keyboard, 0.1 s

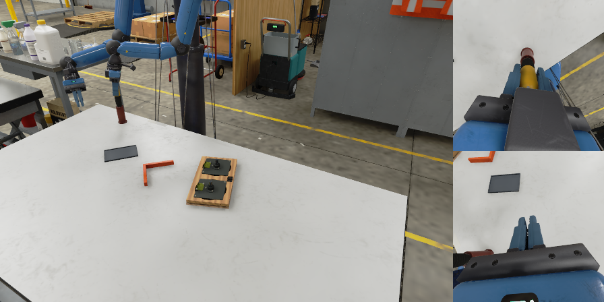R -712 622 1353, 36 67 -65, -87 0 -49, 7. L -573 613 1479, -15 99 -2, -23 -1 97, 31. Base. Camera 791, 0 55 83, 100 -1 0

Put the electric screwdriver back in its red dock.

L> f1 z25
